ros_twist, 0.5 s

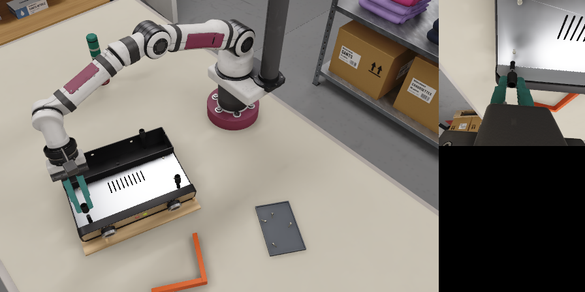R 572 86 123, 9 33 -94, -97 26 0, 16. Camera 692 695 970, -44 -48 -76, -75 66 1

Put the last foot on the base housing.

twist: {linear: {x: 0.001, y: 0.007, z: -0.031}, angular: {x: 0.00, y: 0.00, z: 0.00}}
gripper: {position: 0.010}
